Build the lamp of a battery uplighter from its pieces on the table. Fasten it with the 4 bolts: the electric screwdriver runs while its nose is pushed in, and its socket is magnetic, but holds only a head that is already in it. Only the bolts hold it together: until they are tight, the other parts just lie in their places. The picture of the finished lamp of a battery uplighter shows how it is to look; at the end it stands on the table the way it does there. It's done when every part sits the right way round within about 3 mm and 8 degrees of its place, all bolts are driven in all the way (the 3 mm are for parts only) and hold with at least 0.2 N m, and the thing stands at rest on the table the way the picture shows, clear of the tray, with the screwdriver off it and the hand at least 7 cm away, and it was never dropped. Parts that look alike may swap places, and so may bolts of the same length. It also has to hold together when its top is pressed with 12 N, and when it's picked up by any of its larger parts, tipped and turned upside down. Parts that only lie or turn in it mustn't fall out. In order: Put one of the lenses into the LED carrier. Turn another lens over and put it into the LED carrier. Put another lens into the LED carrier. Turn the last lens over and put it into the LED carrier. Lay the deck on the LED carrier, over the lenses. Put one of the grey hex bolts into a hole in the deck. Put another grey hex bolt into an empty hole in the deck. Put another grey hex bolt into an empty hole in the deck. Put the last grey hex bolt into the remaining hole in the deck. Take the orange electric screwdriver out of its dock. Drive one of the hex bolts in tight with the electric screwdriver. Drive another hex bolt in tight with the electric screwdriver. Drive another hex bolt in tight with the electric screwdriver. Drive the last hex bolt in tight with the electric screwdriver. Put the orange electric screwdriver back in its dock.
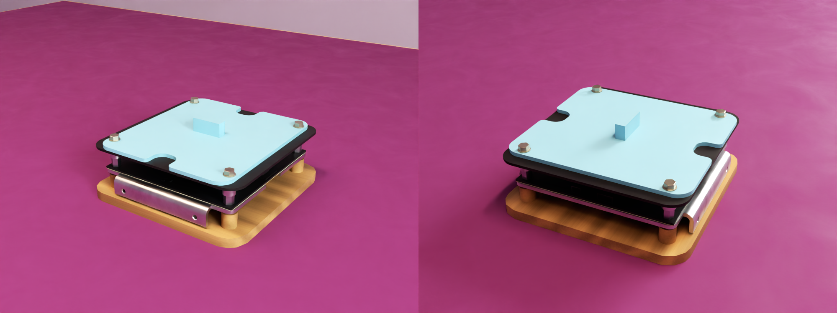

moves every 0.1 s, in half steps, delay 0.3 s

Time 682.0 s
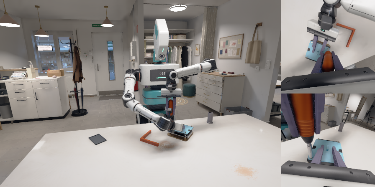C514 R570619487556543571579501438036e481569490 L551595485500600500401500513031e621516510

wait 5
L500506500
L500510500
hold
L502510499
L502510499
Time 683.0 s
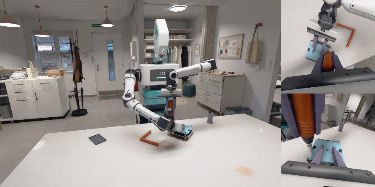C514 R570619487555543571579501438036e481569490 L551596485500600500401500513031e620517510

hold
L501510502
hold
L500510500
L500512500
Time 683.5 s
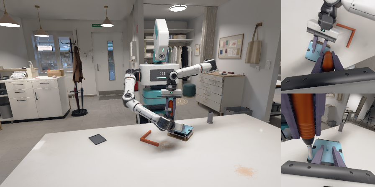C514 R570619487555543571579501438036e481569490 L551596485500600499401500513031e621517510

hold
L502510499
L500510500
hold
L500512500
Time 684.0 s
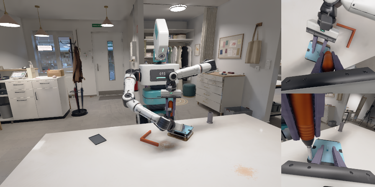C514 R570619487555543571579501438036e481569490 L551597485500600500401500513031e620518510

L498510501
L498510501
L497510499
hold
L499512498
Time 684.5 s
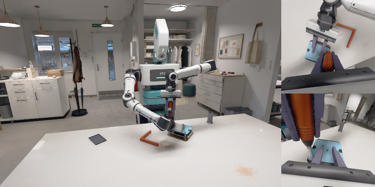C514 R570619487555543571579501438036e481569490 L551597485501600500401501513031e620518509

hold
L502510499
hold
hold
L500510500
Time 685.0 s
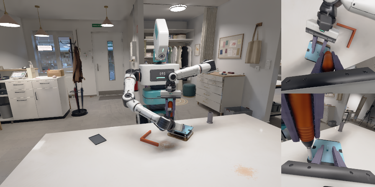C514 R570619487555543571579501438036e481569490 L551598485501600500401501513031e620518509

hold
L500512500
hold
hold
hold
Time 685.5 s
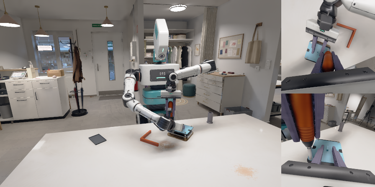C514 R570619487555543571579501438036e481569490 L551598485501600500401501513031e620518509

L500512500
hold
hold
L500512500
hold
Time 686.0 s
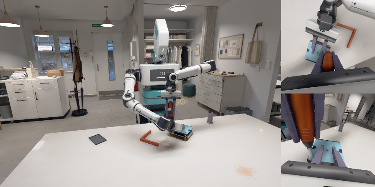C514 R570619487555543571579501438036e481569490 L551598485501600500401501513031e620518509

hold
hold
hold
hold
L500512500
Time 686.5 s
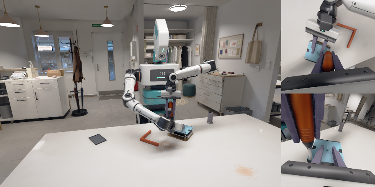C514 R570619487555543571579501438036e481569490 L551598485501600500401501513031e620518509

hold
hold
L500514500
hold
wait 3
Le514606489
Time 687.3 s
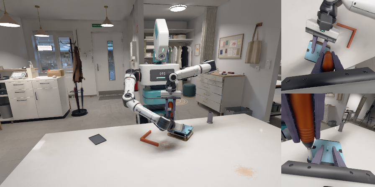C514 R570619487555543571579501438036e481569490 L551598485501600500401501513031e620518509

Re499496498
hold
hold
hold
hold
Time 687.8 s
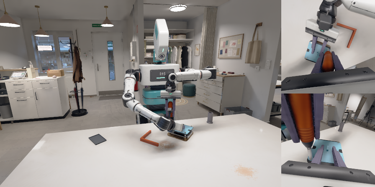C514 R570619487555543571579501438036e481568489 L551598485500600500401500513031e621530508

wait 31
L500512500
L500500500
L501486502
L508478509
L518472522
L533480538
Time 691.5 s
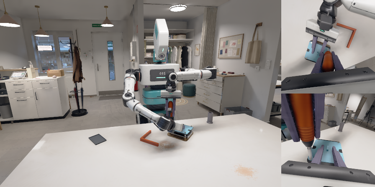C514 R570619487555543571579501438036e481568489 L551597485501600500401501513031e622530508

L542492549
L545500554
L544502555
L536502546
L524502532
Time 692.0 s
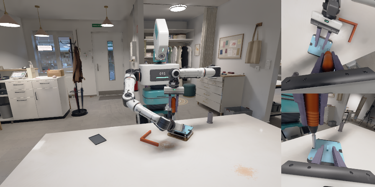C514 R570619487555543571579501438036e481568489 L560593496500600499401500513031e632528512

L512500516
hold
hold
hold
hold
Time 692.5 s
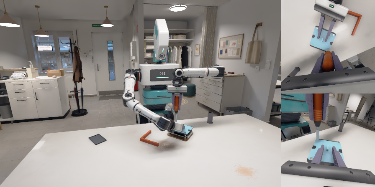C514 R570619487555543571579501438036e481568489 L565594504500600500401500513031e639528516

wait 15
L505500504
L511500510
L514500515
L511498514
L508500509
L504502502
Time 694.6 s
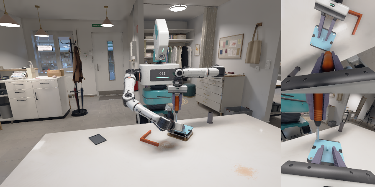C514 R570619487555543571579501438036e481568489 L567594505500600500401500513031e641528517

L502504499
L501504497
L501504497
hold
L501502497
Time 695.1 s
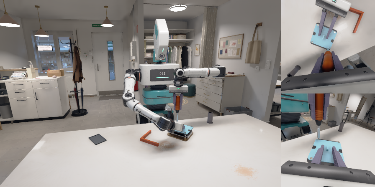C514 R570619487555543571579501438036e481568489 L568594507500600500401500513031e642529517

L499504498
L500506500
L500506500
hold
hold
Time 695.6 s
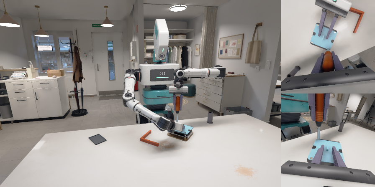C514 R570619487555543571579501438036e481568489 L568595507500600500401500513031e642529517

hold
hold
hold
hold
L502504499
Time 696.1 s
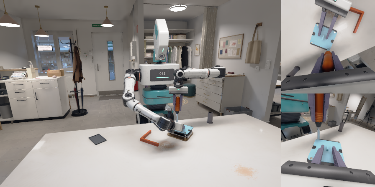C514 R570619487556543571579501438036e481568489 L568596507500600500401500513031e642530517

L502506499
L502508499
L502508499
L502508499
L502510499
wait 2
L502508499
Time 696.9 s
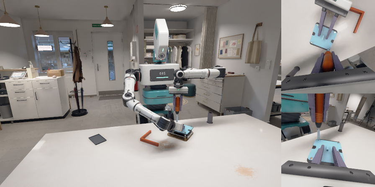C514 R570619487556543571579501438036e481568489 L568597507500600500401500513031e642530517

L502510499
L499510498
hold
L500508500
L500510500
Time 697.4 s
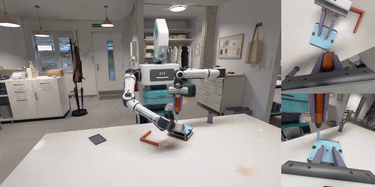C514 R570619487556543571579501438036e481568489 L568597507500600500401500513031e641530517

L498510501
hold
hold
L497510499
hold
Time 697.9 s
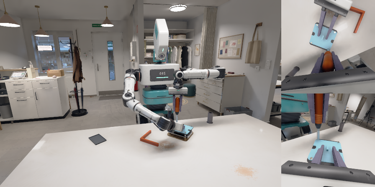C514 R570619487555543571579501438036e481568489 L567597507501600500401501513031e641530517

L498510497
L501510497
hold
hold
L500510500
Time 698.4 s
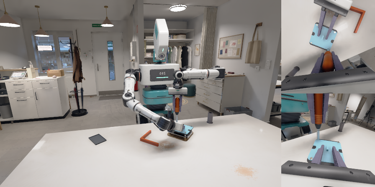C514 R570619487555543571579501438036e481568489 L567598507501600500401501513031e641531517

hold
hold
hold
hold
L499510498
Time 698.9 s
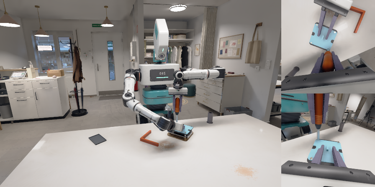C514 R570619487555543571579501438036e481568489 L567598507501600500401501513031e641531517

hold
L500510500
hold
hold
hold
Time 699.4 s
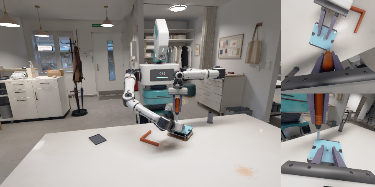C514 R570619487555543571579501438036e481568489 L567598507501600500401500512031e641531517

hold
L499510498
hold
hold
hold
hold
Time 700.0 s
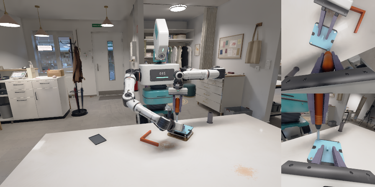C514 R570619487555543571579501438036e481568489 L567598507501600500401501513031e641531517

hold
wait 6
Le496590498
hold
hold
hold
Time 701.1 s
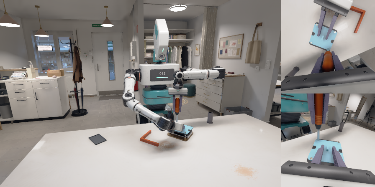C514 R570619487555543571579501438036e480569489 L567598507501600500401501513031e640538516

hold
hold
hold
hold
hold
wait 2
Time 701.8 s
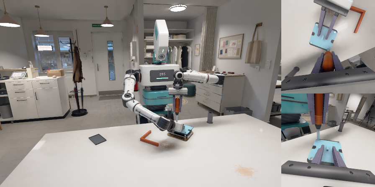C514 R570619487556543571579501438036e480569489 L567598507501600500401501513031e640541516

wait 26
L500508500
L500496500
L501480497
L505472492
L513468483
L527480467
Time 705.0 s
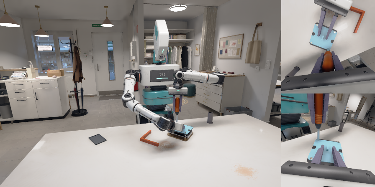C514 R570619487555543571579501438036e480569489 L567597507500600500401500513031e640541516

L538492455
L547498450
L549500451
L549500451
L544500454
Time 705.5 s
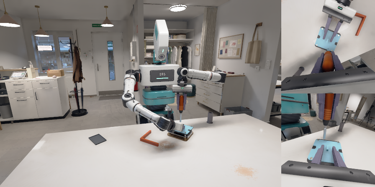C514 R570619487555543571579501438036e480569489 L575592498500600501401500513031e645539520

L533502463
L524502474
L513500487
L504500495
hold
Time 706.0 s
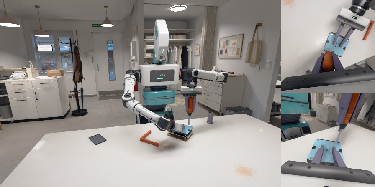C514 R570619487555543571579501438036e480569489 L586593487500600501401500513031e650539523

hold
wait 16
L504500502
L509502511
L512502516
L513502513
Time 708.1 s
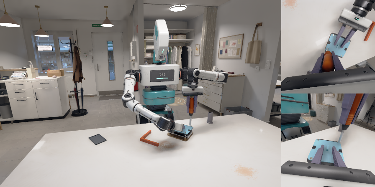C514 R570619487556543571579501438036e480569489 L586593487500600500401500513031e650539523

L510504508
L505506504
L500506500
hold
L499502498
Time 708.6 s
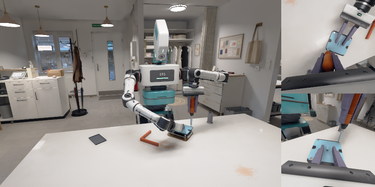C514 R570619487555543571579501438036e480569489 L589594490500600500401500513031e653540526

L502504499
L502504499
L502504499
L501504497
L501508497
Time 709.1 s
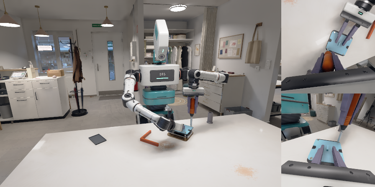C514 R570619487556543571579501438036e480569489 L589595490500600500401500513031e653541526

hold
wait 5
L502508499
hold
L500510500
hold
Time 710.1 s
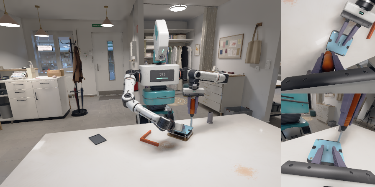C514 R570619487556543571579501438036e480569489 L589596490500600500401500513031e653541526

L501508497
L501508497
hold
L502510499
hold
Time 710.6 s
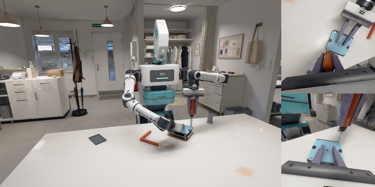C514 R570619487556543571579501438036e480569489 L589596490500600501401500513031e653541526

L502510499
hold
L502510499
hold
L502510499
